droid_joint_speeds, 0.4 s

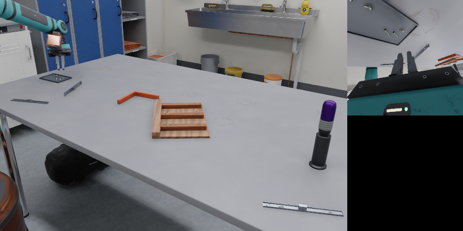R joints -36 19 95 -23 99 146, 635 309 71, -19 -61 -77, 96 -29 0, 12. Base. Camera 251 -1391 526, 49 77 -41, 85 -53 -1

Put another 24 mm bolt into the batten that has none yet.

[-0.14, 0.15, -0.09, -0.01, 0.16, 0.14, 0.89, 0.000, 0.000, 0.000]
